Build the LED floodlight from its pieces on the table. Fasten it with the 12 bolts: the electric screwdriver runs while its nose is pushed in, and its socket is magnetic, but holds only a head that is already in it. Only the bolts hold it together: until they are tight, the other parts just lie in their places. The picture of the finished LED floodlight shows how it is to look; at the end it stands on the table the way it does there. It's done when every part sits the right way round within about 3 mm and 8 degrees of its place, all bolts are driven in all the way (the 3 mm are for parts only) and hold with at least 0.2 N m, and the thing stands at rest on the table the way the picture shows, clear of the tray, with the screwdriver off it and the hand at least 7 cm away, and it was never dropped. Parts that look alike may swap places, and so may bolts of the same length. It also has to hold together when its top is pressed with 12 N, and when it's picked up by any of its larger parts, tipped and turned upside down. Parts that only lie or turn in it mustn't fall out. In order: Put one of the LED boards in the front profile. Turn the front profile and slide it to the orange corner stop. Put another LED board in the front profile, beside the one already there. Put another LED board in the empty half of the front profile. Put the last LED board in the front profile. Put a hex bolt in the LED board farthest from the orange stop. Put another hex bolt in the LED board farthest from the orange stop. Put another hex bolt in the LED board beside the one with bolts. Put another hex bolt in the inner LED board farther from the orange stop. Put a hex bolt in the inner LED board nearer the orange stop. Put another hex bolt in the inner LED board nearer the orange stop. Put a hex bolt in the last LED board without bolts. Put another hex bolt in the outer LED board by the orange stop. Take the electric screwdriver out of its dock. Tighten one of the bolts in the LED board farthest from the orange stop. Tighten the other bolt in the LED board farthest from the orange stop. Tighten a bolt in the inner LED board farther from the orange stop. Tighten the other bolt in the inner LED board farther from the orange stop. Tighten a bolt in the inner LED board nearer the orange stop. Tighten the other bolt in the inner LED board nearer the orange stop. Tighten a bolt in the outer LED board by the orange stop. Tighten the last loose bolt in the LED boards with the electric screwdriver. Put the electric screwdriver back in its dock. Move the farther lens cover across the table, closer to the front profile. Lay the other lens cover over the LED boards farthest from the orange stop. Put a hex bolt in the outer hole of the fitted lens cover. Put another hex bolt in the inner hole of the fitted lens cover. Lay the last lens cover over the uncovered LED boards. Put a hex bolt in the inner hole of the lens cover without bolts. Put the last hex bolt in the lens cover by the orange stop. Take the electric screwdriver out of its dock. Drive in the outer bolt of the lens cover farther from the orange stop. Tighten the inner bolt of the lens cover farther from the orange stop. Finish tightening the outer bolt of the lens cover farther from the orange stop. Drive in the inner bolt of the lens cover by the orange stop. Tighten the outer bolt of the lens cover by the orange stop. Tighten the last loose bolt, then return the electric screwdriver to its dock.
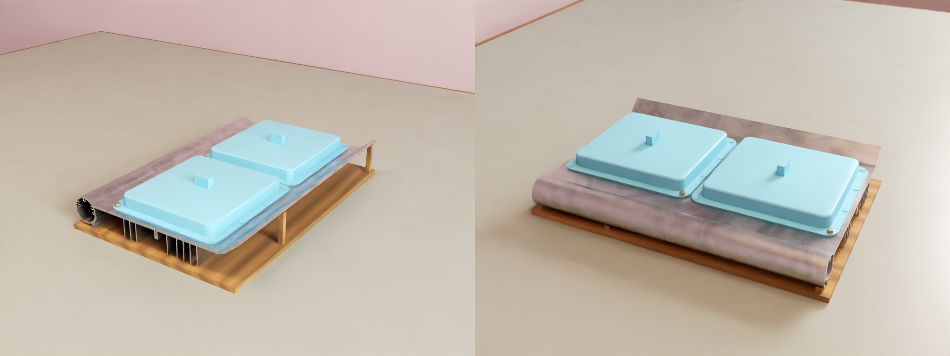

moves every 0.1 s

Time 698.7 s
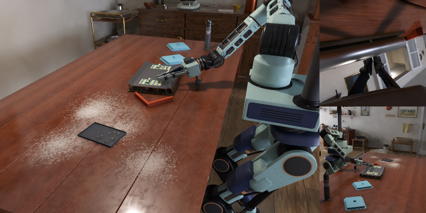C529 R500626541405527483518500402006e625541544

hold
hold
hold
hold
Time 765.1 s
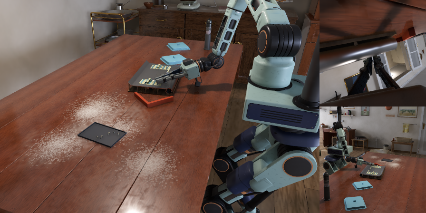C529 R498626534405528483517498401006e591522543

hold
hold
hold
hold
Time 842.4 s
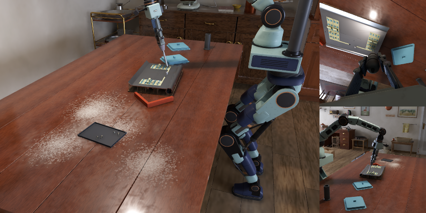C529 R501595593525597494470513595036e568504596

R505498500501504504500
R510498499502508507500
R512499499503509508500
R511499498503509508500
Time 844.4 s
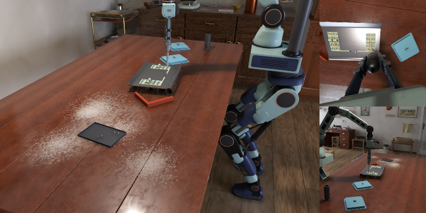C529 R510593591499600500497500600036e589484590

hold
hold
hold
hold
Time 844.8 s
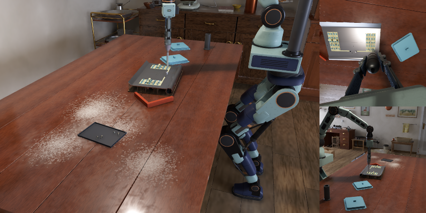C529 R510593591499600500497500600036e589484590

hold
hold
hold
hold
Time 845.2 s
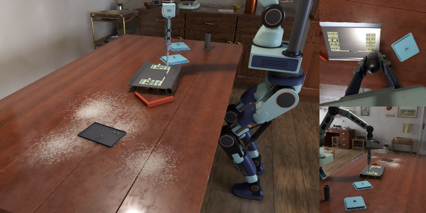C529 R510593591499600500497500600036e589484590

hold
hold
hold
hold
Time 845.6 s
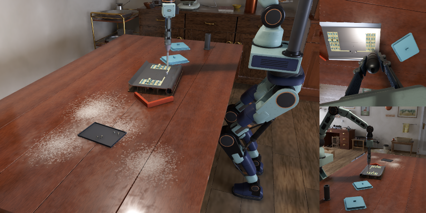C529 R510593591499600499497500600036e589484590

hold
hold
hold
hold
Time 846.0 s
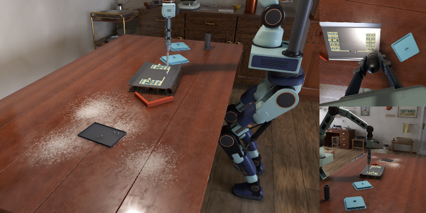C529 R510593591499600499497500600036e589484590

hold
hold
hold
hold
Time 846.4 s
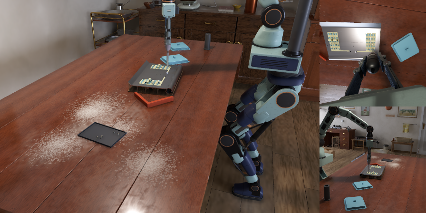C529 R510593591499600500497500600036e589484590

hold
hold
hold
hold
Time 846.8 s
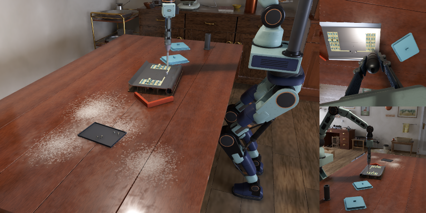C529 R510593591499600500497500600036e589484590

hold
hold
hold
hold
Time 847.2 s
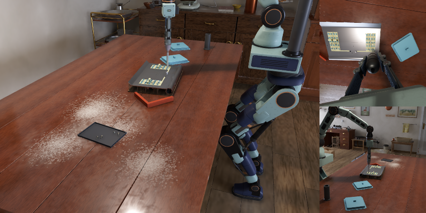C529 R510593591499600499497500600036e589484590

hold
hold
R501500500
R501502500
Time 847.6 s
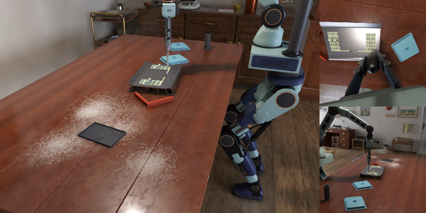C529 R510593591499600500497500600036e589483590

R500504500
R500505500
hold
R500504500
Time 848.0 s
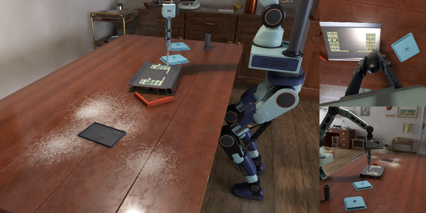C529 R510594591499600500497500600036e589484590

hold
R500504500
hold
R501505500
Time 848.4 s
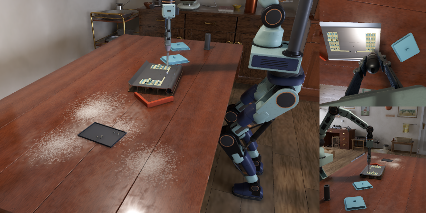C529 R510594591499600500497500600036e589484590

hold
R500504500
hold
hold
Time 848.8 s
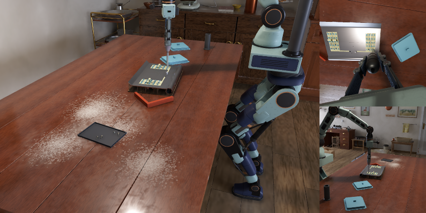C529 R510594591499600500497500600036e589484590

R500505500
hold
hold
hold
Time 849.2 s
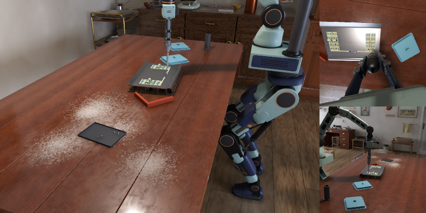C529 R510595591499600500497500600036e588484590

hold
R501505500
hold
hold
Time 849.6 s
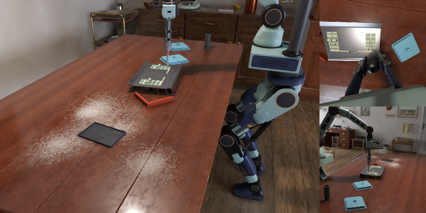C529 R510595590499600500497500600036e589484590

hold
hold
R500505500
hold
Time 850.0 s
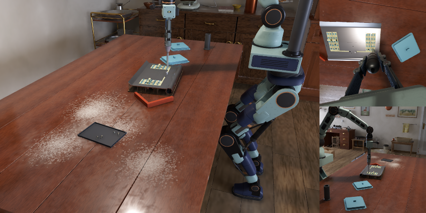C529 R510595591499600500497500600036e589484590

hold
hold
hold
hold
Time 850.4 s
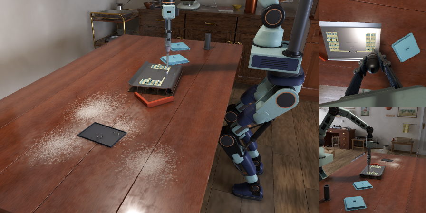C529 R510595591499600500497500600036e588484590

R500505500
hold
hold
hold
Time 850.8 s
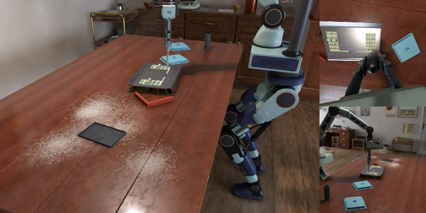C529 R510595591499600500497500600036e588484590

hold
hold
R500505500
hold
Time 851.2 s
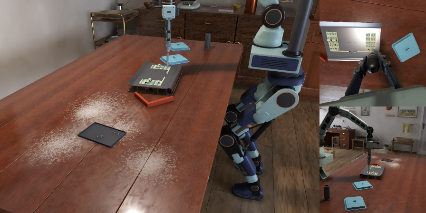C529 R510595591499600500497500600036e588484590

hold
hold
hold
Re499499491
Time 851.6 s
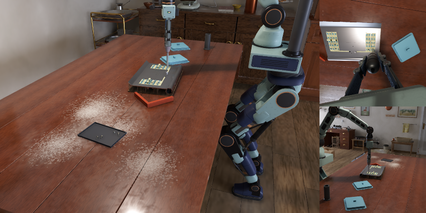C529 R510595591499600500497500600036e588484590

hold
hold
hold
hold
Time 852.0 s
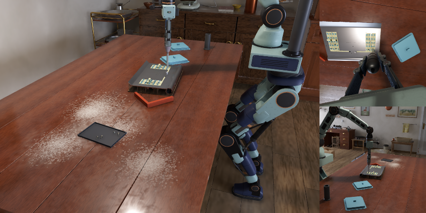C529 R510595591499600500497500600036e588484587

hold
hold
hold
hold
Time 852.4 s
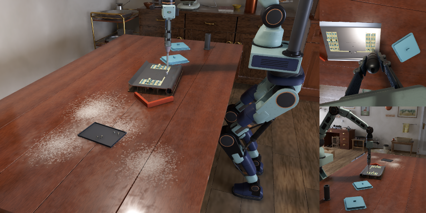C529 R510595591499600500497500600036e588484587

hold
hold
hold
hold
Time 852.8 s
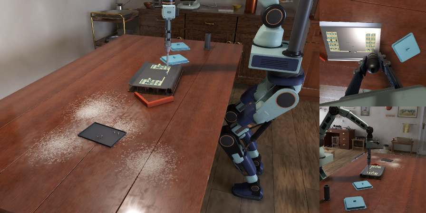C529 R510595591499600500497500600036e588484587

hold
hold
hold
hold
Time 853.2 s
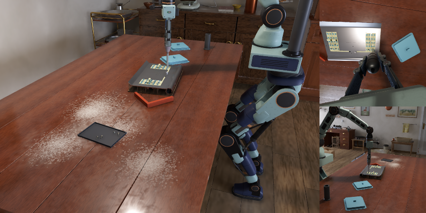C529 R510595591499600500497500600036e588484587

hold
hold
hold
hold
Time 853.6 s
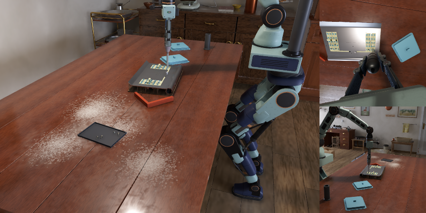C529 R510595591499600500497500600036e588484587

hold
hold
hold
hold
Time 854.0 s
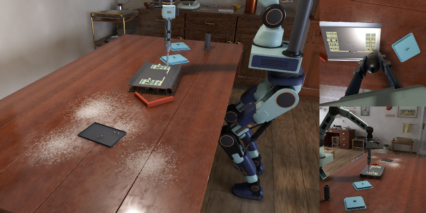C529 R510595591499600500497500600036e588484587

hold
hold
hold
hold
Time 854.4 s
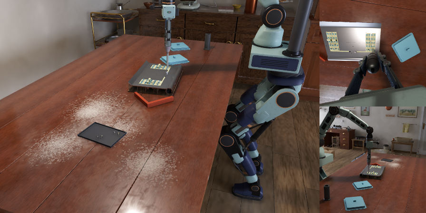C529 R510595591499600500497500600036e588484587

hold
hold
hold
hold
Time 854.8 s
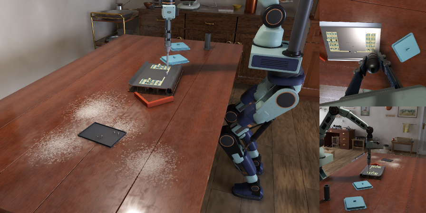C529 R510595591499600500497500600036e588484587

hold
hold
hold
hold
